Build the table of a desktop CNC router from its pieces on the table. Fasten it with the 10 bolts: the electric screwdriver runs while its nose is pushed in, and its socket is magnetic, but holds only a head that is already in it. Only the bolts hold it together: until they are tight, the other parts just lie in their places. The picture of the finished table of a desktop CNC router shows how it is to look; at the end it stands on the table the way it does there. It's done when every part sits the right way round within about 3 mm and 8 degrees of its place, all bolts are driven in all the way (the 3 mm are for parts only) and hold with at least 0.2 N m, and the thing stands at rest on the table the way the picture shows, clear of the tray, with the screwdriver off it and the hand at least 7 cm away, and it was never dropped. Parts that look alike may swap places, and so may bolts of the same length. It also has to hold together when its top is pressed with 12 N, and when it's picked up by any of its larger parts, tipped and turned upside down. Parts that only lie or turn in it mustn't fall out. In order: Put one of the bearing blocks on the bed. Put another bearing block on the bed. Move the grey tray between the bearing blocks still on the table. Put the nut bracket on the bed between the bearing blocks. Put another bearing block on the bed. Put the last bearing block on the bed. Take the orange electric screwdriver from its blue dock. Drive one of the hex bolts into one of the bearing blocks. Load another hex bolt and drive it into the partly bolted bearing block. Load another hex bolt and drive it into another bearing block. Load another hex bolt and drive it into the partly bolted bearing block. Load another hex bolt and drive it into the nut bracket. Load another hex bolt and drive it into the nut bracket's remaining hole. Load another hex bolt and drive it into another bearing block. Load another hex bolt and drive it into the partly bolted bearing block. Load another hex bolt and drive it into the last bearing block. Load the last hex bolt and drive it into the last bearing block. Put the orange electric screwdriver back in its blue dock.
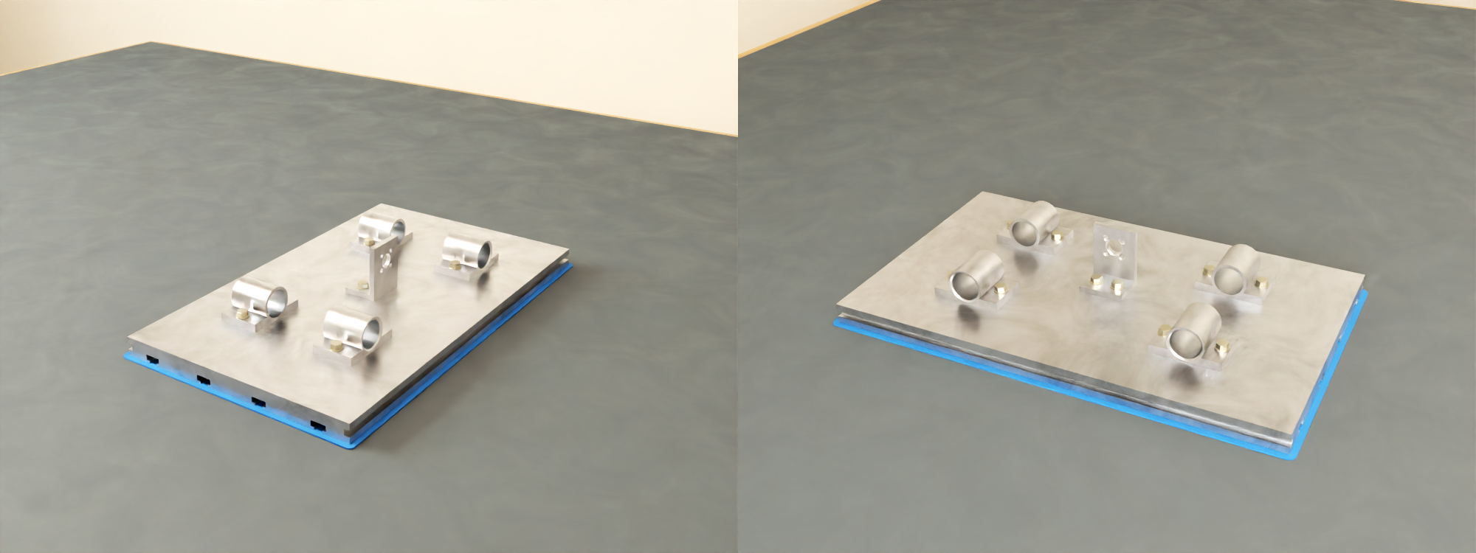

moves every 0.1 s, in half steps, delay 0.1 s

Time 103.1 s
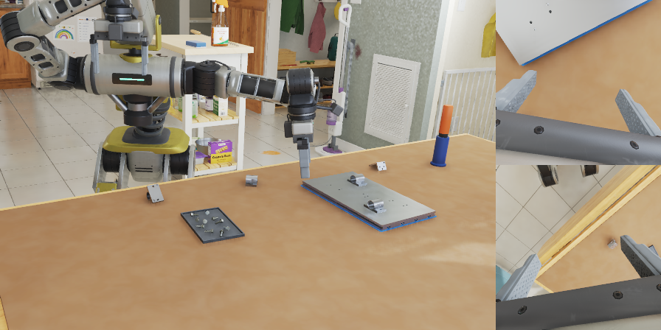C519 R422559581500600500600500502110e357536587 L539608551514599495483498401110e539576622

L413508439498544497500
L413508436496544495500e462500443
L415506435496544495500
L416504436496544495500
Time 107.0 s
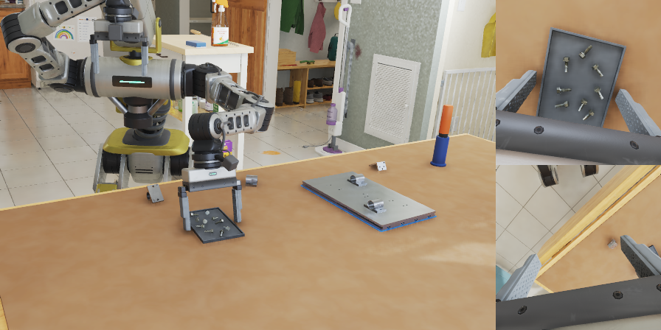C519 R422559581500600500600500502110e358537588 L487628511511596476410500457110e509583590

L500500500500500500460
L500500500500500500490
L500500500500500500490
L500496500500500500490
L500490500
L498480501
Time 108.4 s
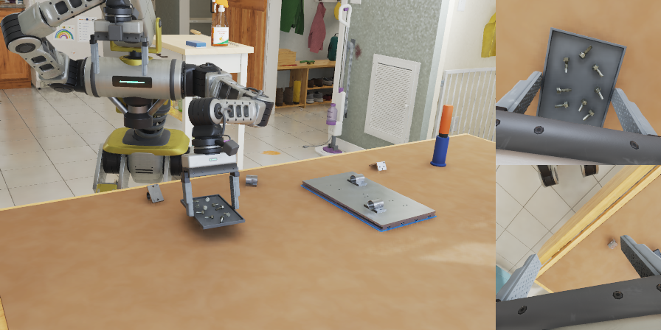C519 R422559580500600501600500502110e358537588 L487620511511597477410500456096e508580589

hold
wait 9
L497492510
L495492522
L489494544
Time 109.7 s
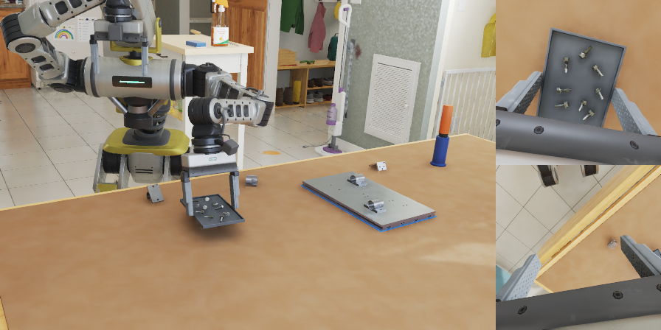C519 R422559580500600501600500502110e358537588 L486620511511597476410500456096e509580589

L486496565e544506529
L484498579
L484500589
L482500596
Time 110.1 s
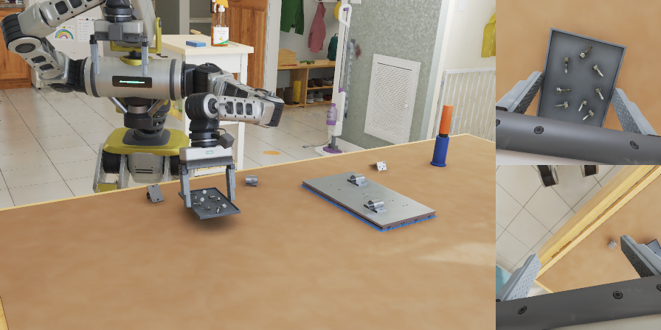C519 R422559580500600501600500502110e358537588 L484620524512596476410500456096e517582595

L479500601e542504540
L479502601
L483506598
L488512584
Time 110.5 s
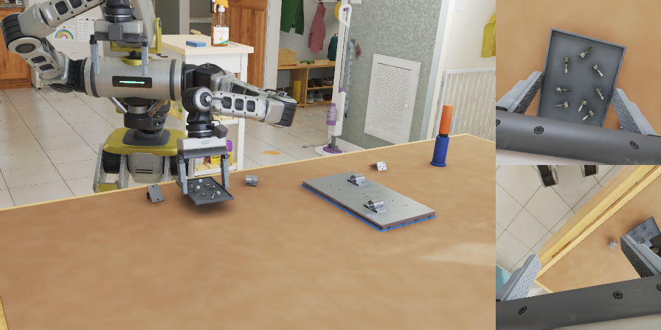C519 R422559580500600501600500502110e358537588 L479621545512596476410500456096e527583604

L491516569
L492518547
L492518529
L496516514
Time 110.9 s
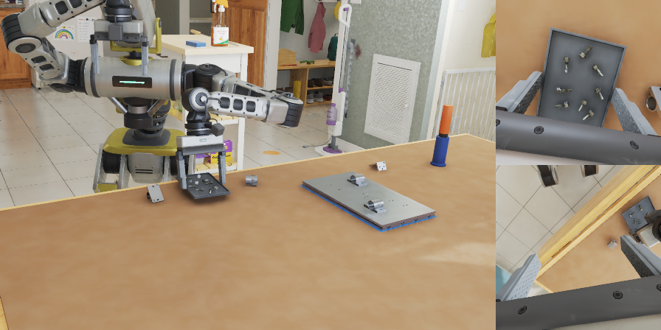C519 R422559581500600501600500502110e358537588 L477625560512596476410500456096e531585610

L498510507
L497504502
L497502500
hold
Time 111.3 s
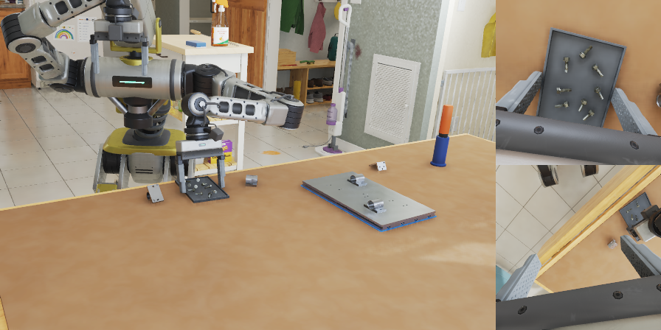C519 R422559581500600500600500502110e358537588 L477628562512596476410500456096e532587611

hold
hold
hold
hold
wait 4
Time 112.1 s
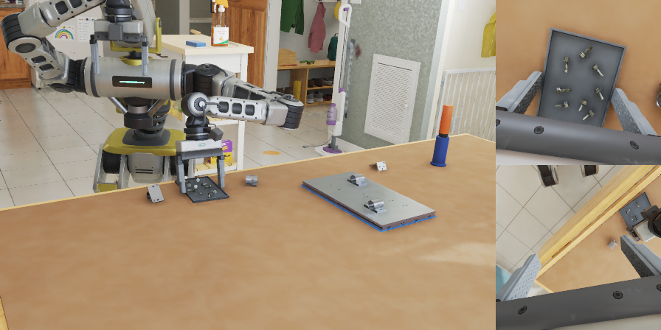C519 R422559581500600500600500502110e358537588 L476628562512596476410500456096e531587611

hold
hold
hold
hold
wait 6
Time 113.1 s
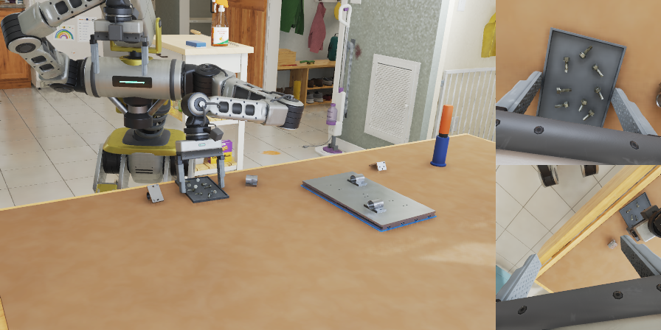C519 R422559581500600500600500502110e358537588 L476628562512596476410500456096e531587611

hold
hold
hold
hold
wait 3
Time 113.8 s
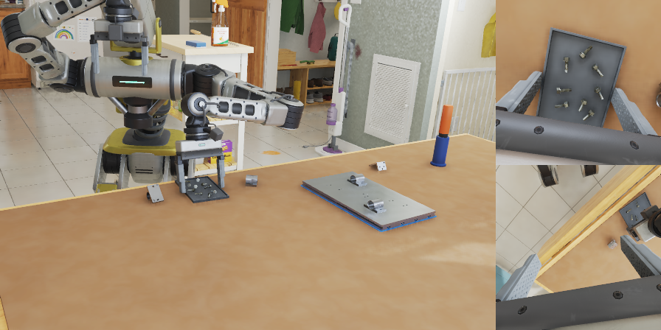C519 R422559581500600500600500502110e358537588 L476628562512596476410500456096e531587611

hold
hold
hold
hold
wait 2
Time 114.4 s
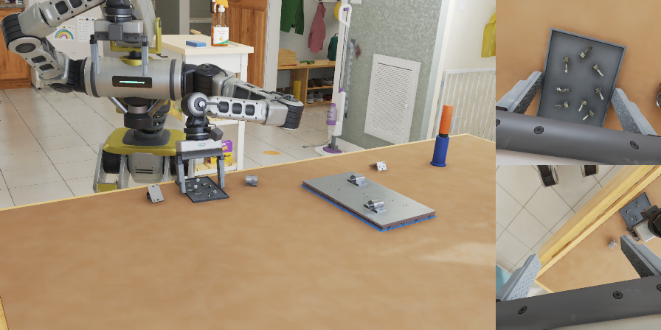C519 R422559581500600500600500502110e358537588 L476628562512596476410500456096e531587611

hold
hold
hold
hold
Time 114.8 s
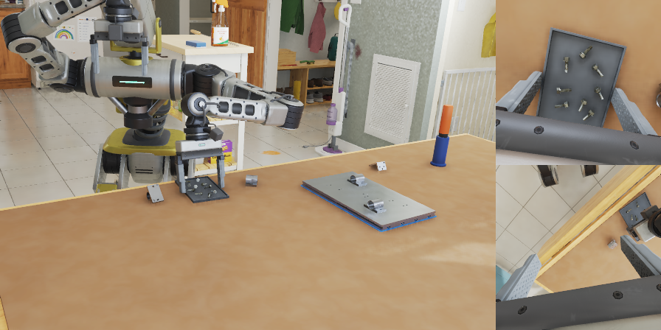C519 R422559581500600500600500502110e358537588 L476628562512596476410500456096e531587611

hold
hold
hold
hold
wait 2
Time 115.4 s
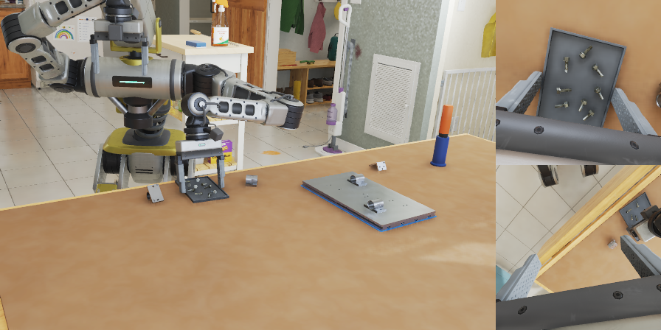C519 R422559581500600500600500502110e358537588 L476628562512596476410500456096e531587611

hold
hold
hold
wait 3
L498506501501500502514
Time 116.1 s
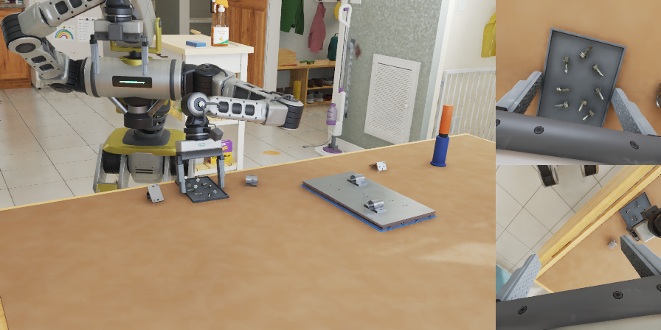C519 R422559581500600500600500502110e358537588 L476628562512596476410500456096e531587611

hold
hold
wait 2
L500500500
L500492500
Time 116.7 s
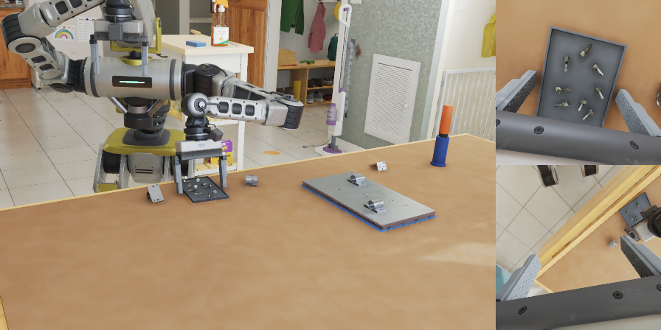C519 R422559581500600500600500502110e358537588 L476628562511597477410500456110e531587611

L498480501e502486499
L498468501497502500500
L496456501492502503500
L493448498485502507500
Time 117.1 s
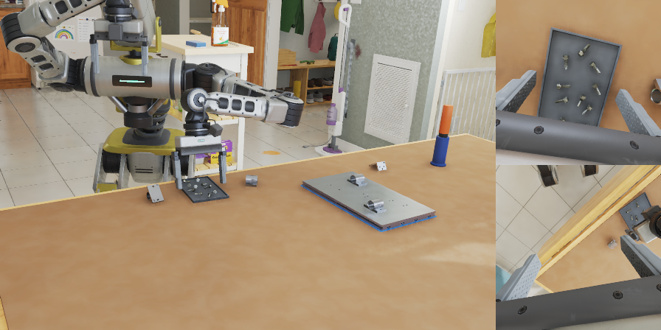C519 R422559581500600500600500502110e358537588 L476624562511596476410500457110e531584610

L495440497477504510500
L496440495476506512500
L496450495479506512500
L496466495485504507500
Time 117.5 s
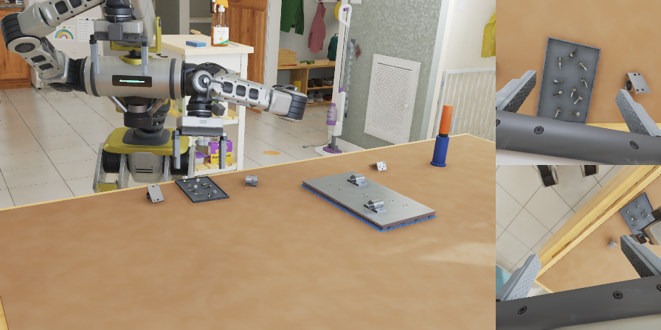C519 R422559581500600500600500502110e358537588 L475612562504592462409487461110e534581614

L500484497492502503500
hold
hold
hold
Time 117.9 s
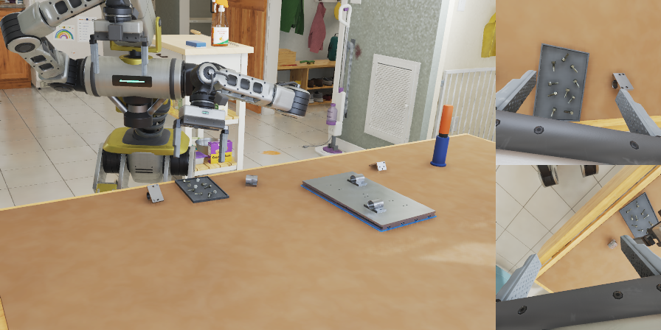C519 R422559581500600500600500502110e358537588 L474607561499589455409481464110e536580617

L500500500
hold
B500500502
R503500500 L504500502 B500500507
R508500501500498500500 L511500507500498500500 B500500513
R514500502500496500500 L515500509500496500500 B500500518
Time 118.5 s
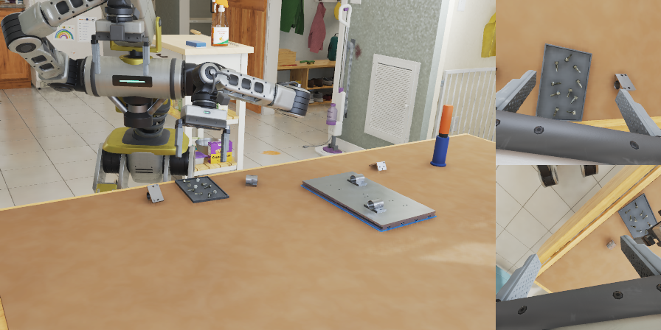C519 R423559581500600500600500504110e359537587 L476608562500590455409481462110e537580618

R514500502500494500500 L516500510500494500500 B500500523
R514500502500494500500 L516500510500494500500 B500500528
R514500502500496500500 L516500510500496500500 B500500533
R512500503500496500500 L516500510500496500500 B500500538
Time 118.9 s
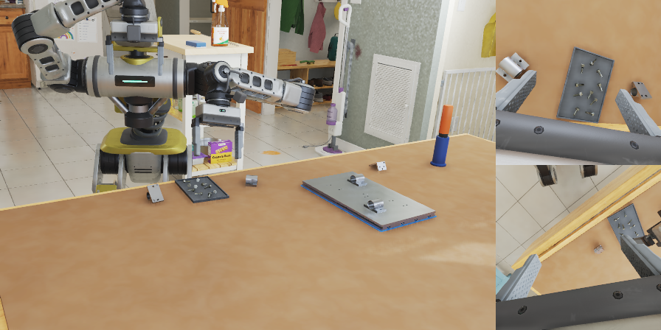C519 R433559582500600501599500515110e367537584 L487608569505589456414481452110e541579630

R512500503500496500500 L514500512500496500500 B500500543
R514500504500496500500 L514500512500496500500 B500500547
R512500503500496500500 L513500513500496500500 B500500551
R511500504500496500500 L512500511500496500500 B500500556
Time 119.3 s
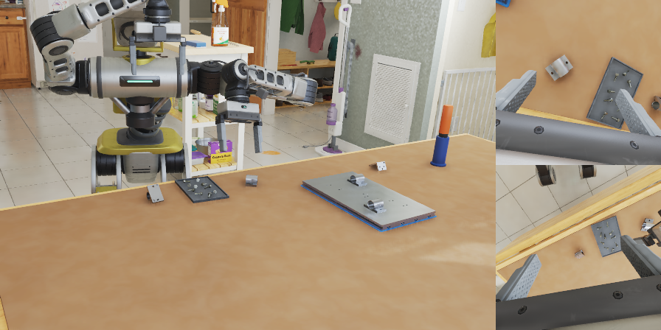C519 R447559586500600501595500531110e381536579 L503607583513589457424481438110e546579651

R509500505500496500500 L512500511500496500500 B500500560
R509500505500496500500 L510500513500496500500 B500500563
R509500505500496500500 L508500514500496500500 B500500567
R509500505499496498500 L507500512500496500500 B500500570
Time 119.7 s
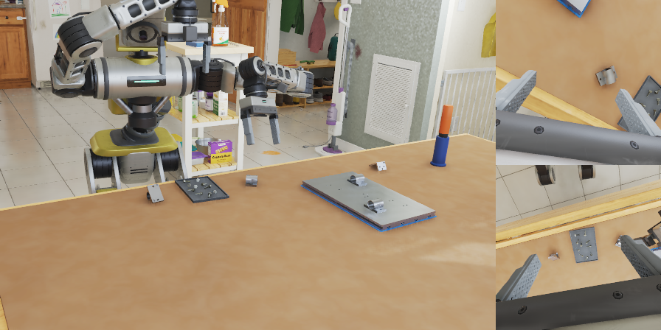C519 R463559595499600501586500551110e399536575 L518607604522589461439481423110e546578678

R509500505 L507500512 B500500573
R507500505500498500500 L506500511500498500500 B500500576
R505500506 L505500509500496500500 B500500578
R504500505500496500500 L502500509 B500500580
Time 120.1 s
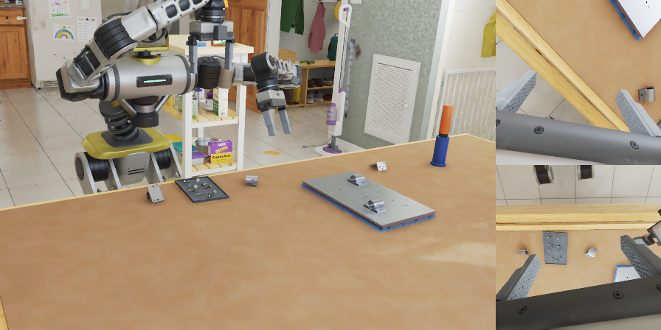C519 R479559609500600500571500571110e421536575 L531608631531589467460481410110e539577711

R504500505 L502500509 B500500582
R504500505 L501500507500498500500 B500500583
L499500506 B500500584
R501500502500498500500 L501500504 B500500585
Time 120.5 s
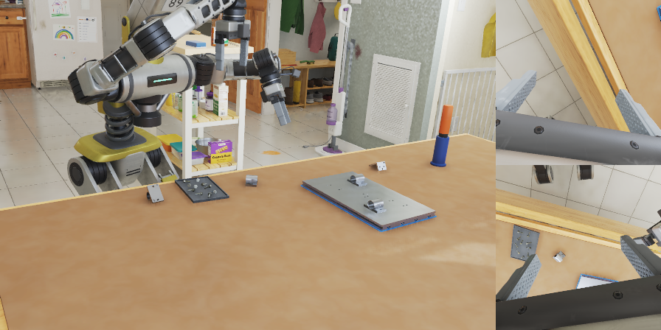C519 R492559627500600500549500587110e444536580 L536608662538589476485481403110e523577741

R500500503 L501500504 B500500585
B500500585
B500500585
R500500500 B500500584
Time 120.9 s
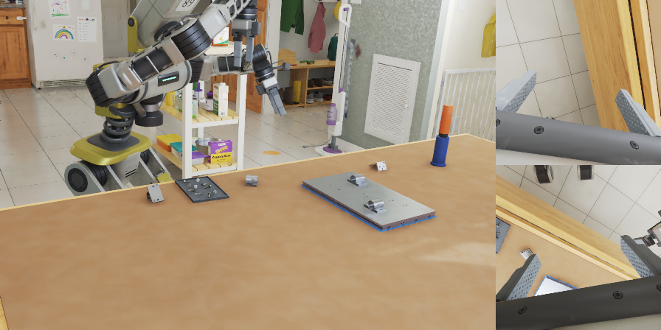C519 R499559649499600500524500597110e465536591 L532607694543589487511481402110e499577767

B500500583
R500500497 L500500497 B500500582
R500500497500502500500 L502500496 B500500581
R499500496 L502500496 B500500578
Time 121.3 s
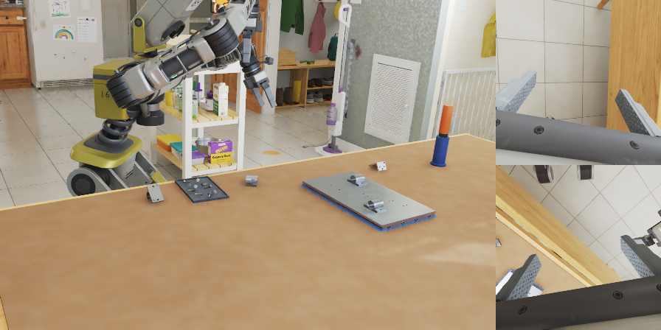C519 R501559670499600500499500600110e483536606 L521608722545589499535481408110e471577785

R501500494500502500500 L503500495500502500500 B500500576
R501500494 L505500493 B500500574
R501500494500502500500 L505500493501502502500 B500500571
R502500493 L505500491501502502500 B500500567
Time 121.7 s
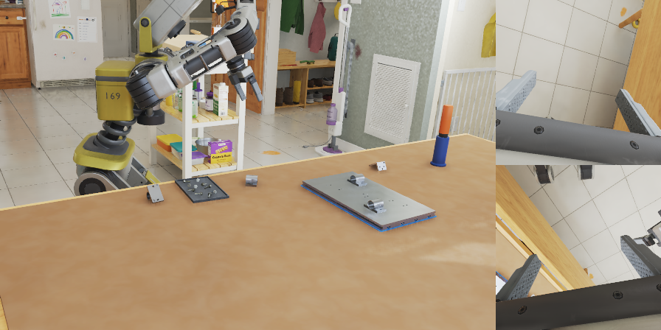C519 R498559689499600500477500597110e495536622 L506608744544589509555481418110e443577794

R503500490500502500500 L508500491500504500500 B500500564
R503500490500504500500 L509500493 B500500560
R504500492 L510500490500502500500 B500500556
R505500491500504500500 L511500488500504500500 B500500552
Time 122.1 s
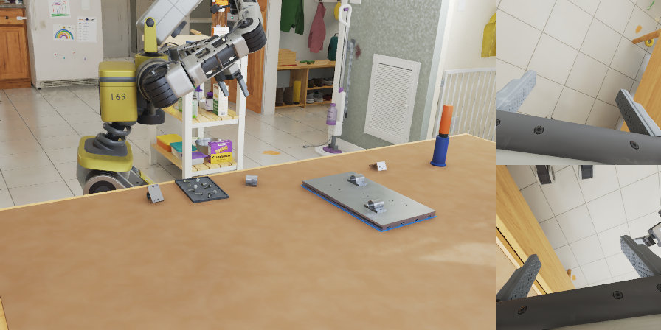C519 R493559702500600500461500592110e503536637 L491608758542590516568481429110e420578797

R505500491500504500500 L511500491 B500500549
R504500492500504500500 L511500491500504500500 B500500544
R505500491500504500500 L514500492500504500500 B500500539
R507500489500504500500 L515500490500504500500 B500500534
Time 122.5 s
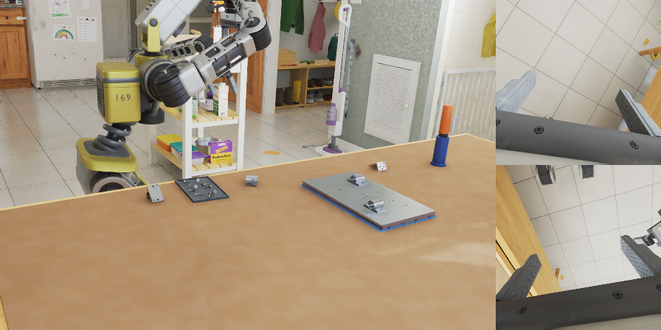C519 R488559711500600499451500587110e507536649 L480608767539590521575481437110e404579796

R508500488500504500500 L515500490500504500500 B500500529
R508500488500504500500 L515500490500504500500e518496501 B500500523
R506500488500504500500e505496483 L517500489500504500500 B500500518
R506500488500504500500 L517500489500504500500 B500500514
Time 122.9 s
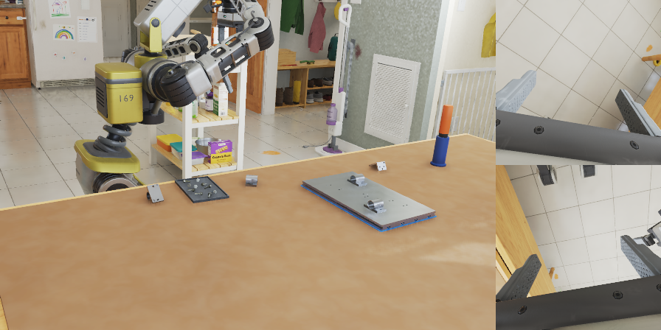C519 R486559715500600499446500584110e510537655 L475608770538590523579481441110e396579795

R507500489500506500500 L515500490500506500500 B500500508
R510502490500506500500 L517500492500506500500 B501500503
R508500488500504500500 L518500491 B509500500
R505500491 L514500492500502500500 B523500500
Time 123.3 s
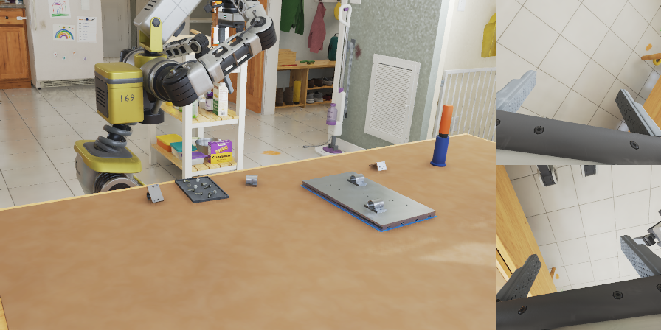C519 R487559714500600500448500585110e511536655 L477607769539589522578481440110e397579794

R506502498500502500500 L509502498500502500500 B538500500
R506502501 B549500501
B555500501
B557500501
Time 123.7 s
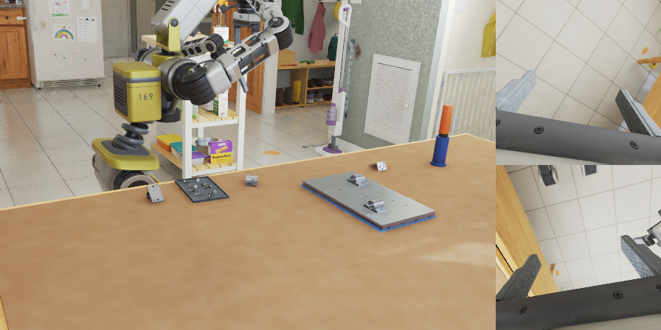C519 R502559722500600500449500586110e525536661 L493608777539589522577481439110e411579802

L502500499 B554500500
B547500500
B537500500
B523500500
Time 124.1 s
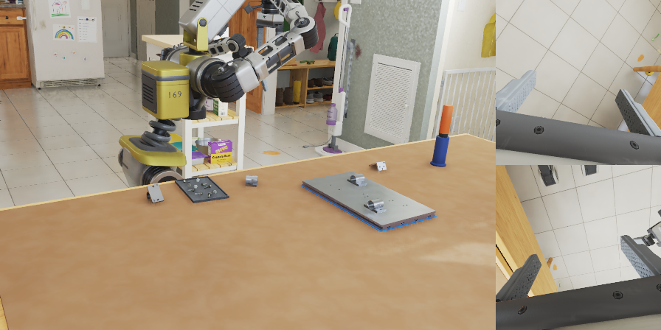C519 R522559733500600500449500586110e545536673 L513608789539590522577481439110e432579814

B508500499
R499498496500502500500 L500498497500502500500 B500500492
R504498489500504500500 L511498491500504500500 B498500480
R513500482500508500500 L528500483500508500500 B499500467
